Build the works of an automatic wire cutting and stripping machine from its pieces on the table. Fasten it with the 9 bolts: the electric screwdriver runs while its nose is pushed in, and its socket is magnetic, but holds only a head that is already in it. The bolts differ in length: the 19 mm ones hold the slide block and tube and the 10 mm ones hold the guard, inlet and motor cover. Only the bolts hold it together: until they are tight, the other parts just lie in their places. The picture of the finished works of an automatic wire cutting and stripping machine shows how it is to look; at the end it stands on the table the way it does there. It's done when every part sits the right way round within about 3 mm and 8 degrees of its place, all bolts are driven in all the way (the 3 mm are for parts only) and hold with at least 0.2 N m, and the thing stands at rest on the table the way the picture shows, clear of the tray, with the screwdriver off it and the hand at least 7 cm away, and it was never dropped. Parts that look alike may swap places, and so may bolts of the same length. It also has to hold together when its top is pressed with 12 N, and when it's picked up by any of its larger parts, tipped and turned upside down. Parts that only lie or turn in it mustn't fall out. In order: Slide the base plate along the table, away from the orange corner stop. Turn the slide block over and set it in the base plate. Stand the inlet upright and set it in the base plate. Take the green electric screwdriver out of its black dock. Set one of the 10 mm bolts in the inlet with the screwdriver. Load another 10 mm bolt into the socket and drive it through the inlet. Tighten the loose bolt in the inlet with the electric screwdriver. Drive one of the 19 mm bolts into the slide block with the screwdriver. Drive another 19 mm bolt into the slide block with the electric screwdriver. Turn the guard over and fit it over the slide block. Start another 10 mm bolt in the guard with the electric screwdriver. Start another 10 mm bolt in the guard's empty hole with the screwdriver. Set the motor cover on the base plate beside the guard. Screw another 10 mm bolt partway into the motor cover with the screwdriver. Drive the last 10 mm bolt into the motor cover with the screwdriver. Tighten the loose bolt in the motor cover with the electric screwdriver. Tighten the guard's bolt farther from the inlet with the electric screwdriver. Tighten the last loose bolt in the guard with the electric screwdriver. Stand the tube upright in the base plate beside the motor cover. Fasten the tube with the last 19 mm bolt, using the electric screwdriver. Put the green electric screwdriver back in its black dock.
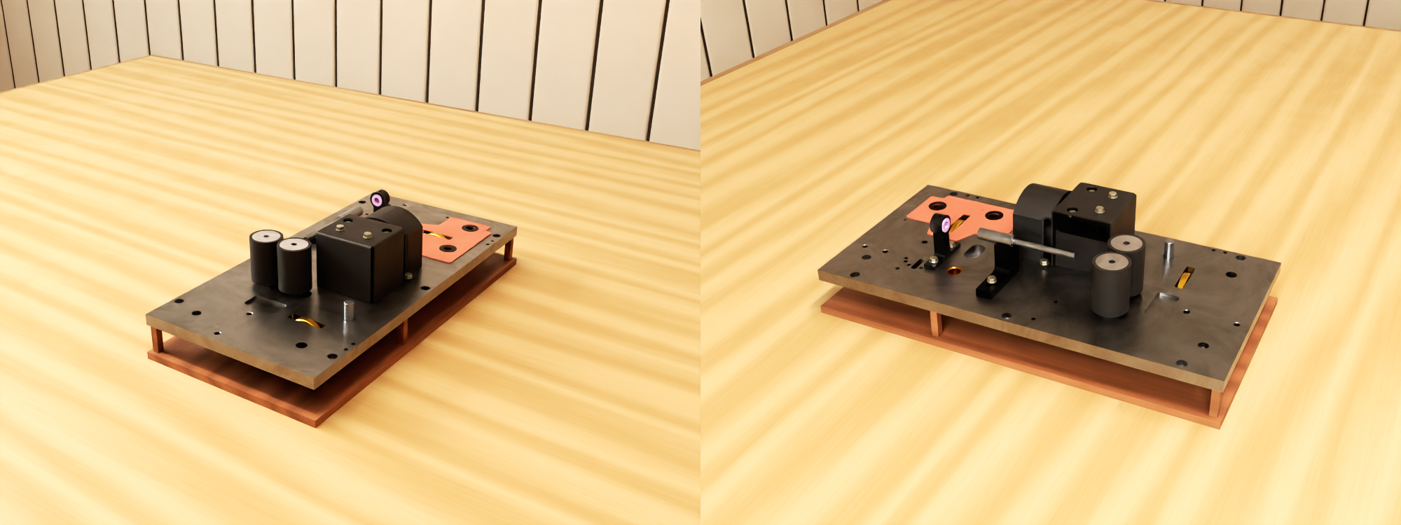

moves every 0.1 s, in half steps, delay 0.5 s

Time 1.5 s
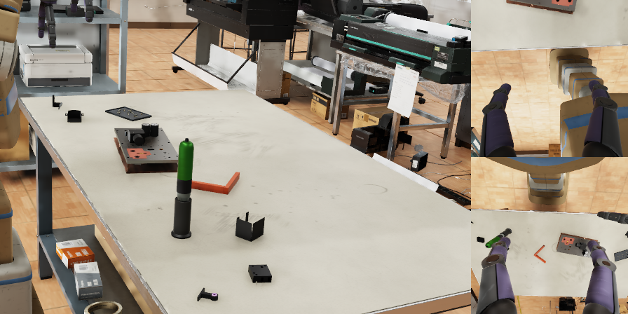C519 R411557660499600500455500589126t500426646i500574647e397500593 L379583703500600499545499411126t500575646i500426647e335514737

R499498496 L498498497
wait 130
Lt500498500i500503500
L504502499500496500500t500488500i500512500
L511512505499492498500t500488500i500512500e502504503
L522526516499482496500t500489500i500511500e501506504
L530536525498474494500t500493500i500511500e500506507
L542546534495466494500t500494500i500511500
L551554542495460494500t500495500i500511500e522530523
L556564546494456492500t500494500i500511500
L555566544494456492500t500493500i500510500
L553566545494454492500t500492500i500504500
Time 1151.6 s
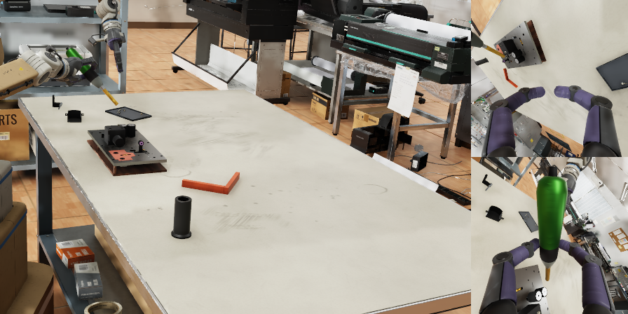C519 R392618763528523593566425499027t500478645i500521646e348611648 L410627816528583452497550586013t500515630i500486631e345562879

R464568529506464461500 L492578560537578500500
R466572525509464461500 L492582550534576502500e548514447
R473568517510468466500e526494556 L495576541531568505500
R480556510509474471500 L498562531524556505500
R486542505505482479500 L497548520518540504500
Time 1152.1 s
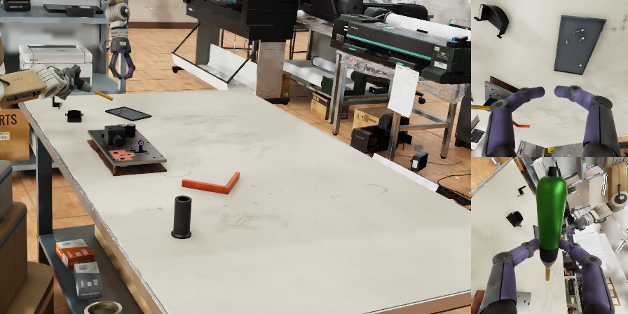C519 R379630774501519598533407518027t500477646i500521646e350613656 L409641839514595474558514580013t500515630i500485631e349559875

R495516504503490488500 L499522508511522502500
R496508501 L497510502506510501500
L497500500
hold
hold
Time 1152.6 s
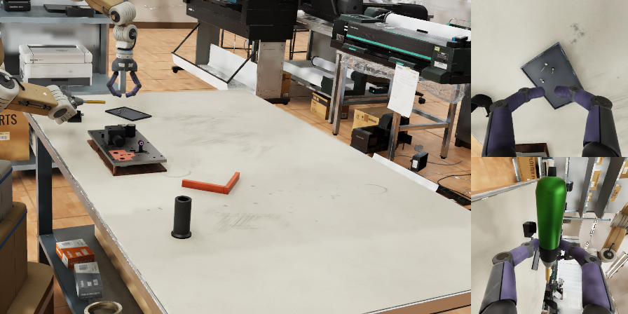C519 R371649779477515596498401515027t500477646i500521646e355613668 L407661853500600495594501533013t500515630i500485631e360564865

hold
hold
hold
hold
hold
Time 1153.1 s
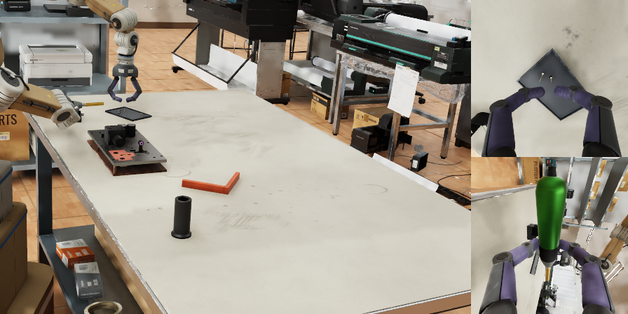C519 R371651780474515595492401513027t500477646i500521646e356612672 L407664854499600500597501523013t500515630i500485631e362565862

hold
hold
hold
Rt500529487
hold
Ri500461479
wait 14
Lt500499500i500501500
L496498498500498500500t500498499i500503499
L499502498500494503500t500496498i500506497
L500508500498486504500t500494497i500509496
L500512500498480507500t500494497i500508495
L500518500497476510500t500501501i500497502
L499522498497476510500t500504503
L498522497499482506500t500504503
L498520497500488503500
L496514498
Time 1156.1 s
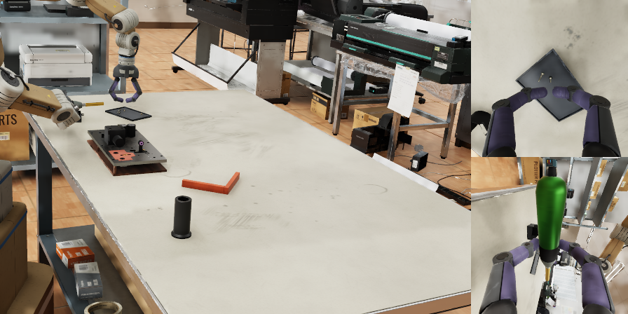C519 R371651780474515595492401513027t500477646i500521646e356612672 L408665854497600499596503527004t500511628i500491628e363566860

L496508498500498500500
hold
hold
hold
hold
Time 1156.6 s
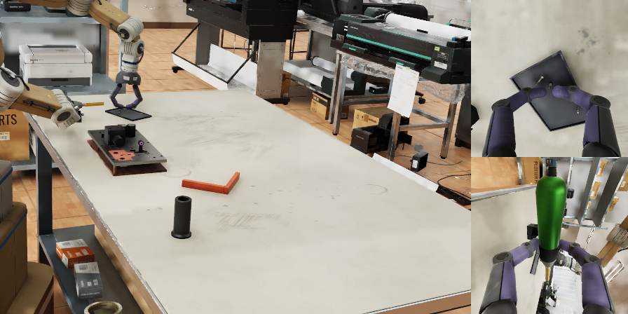C519 R371651780474515595492401513027t500477646i500521646e356612672 L408672855491600496589510544008t500513630i500488630e366573853

L496496498
hold
L496498498
L496500498
L496504498
Ri500462479 L495504496t500497500i500502500
L493504498t500495501i500505500
hold
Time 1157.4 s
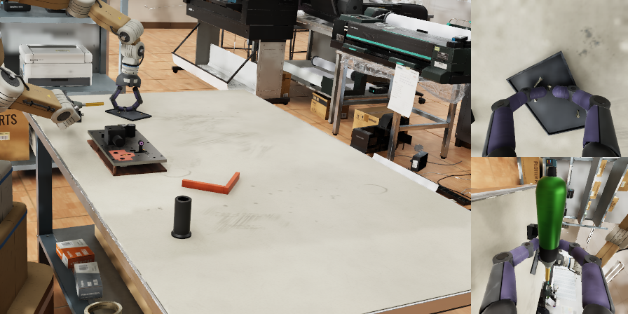C519 R371651780474515595492401513027t500477646i500521646e356612672 L408673855491600496589510545008t500513630i500488630e366575852

Li500505500
L492502496t500498502i500504501
Lt500502501i500501499
Lt500500499i500504497
Lt500499499i500505497
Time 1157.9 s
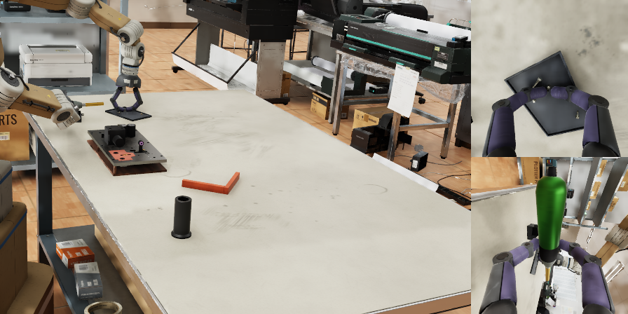C519 R371651780474515595492401513027t500477646i500521646e356612672 L408674855492600496589509545003t500509628i500489630e366576852

hold
L493502498
L493504498
hold
hold
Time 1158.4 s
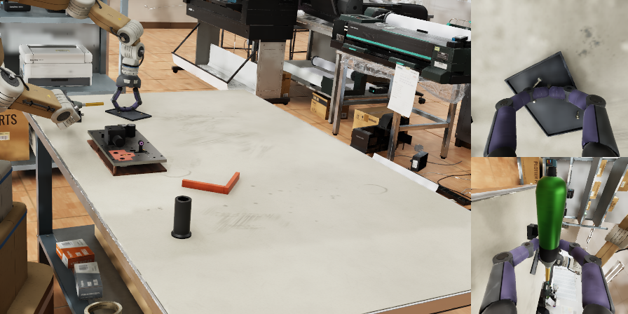C519 R371651780474515595492401513027t500477646i500521646e356612672 L408674855491600496589510545000t500507628i500493630e366576852

hold
hold
hold
R497496500
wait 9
Le503524483
hold
hold
L495502496
L495500496
L495496494502500496500
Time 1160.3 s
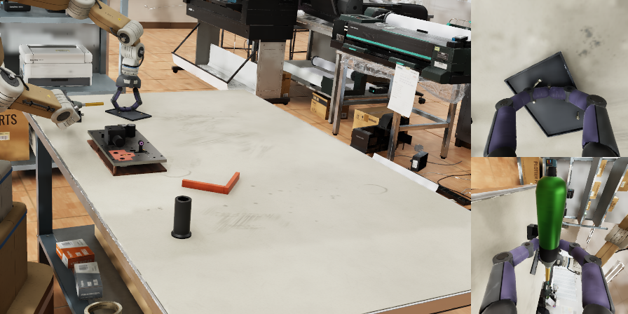C519 R370651780474515595492401513027t500477646i500521646e356612672 L408674855492600496589509545000t500507628i500493629e366576852

L499494491502500493500
L502494489504500492500
L503494490505500489500t500497499
hold
L498496497502500496500
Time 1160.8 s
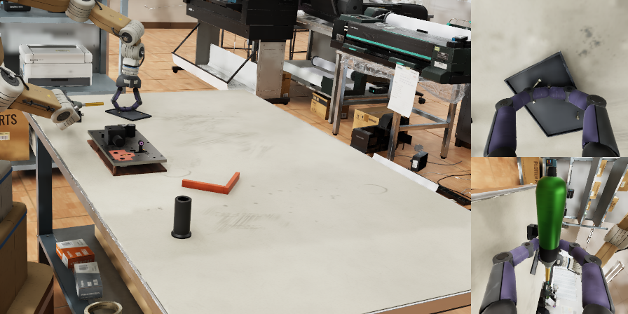C519 R370651780474515595492401513027t500477646i500521646e356612672 L408674855491600496589510545000t500507628i500493630e366578850

Ri500462480
hold
hold
Rt500529486
hold
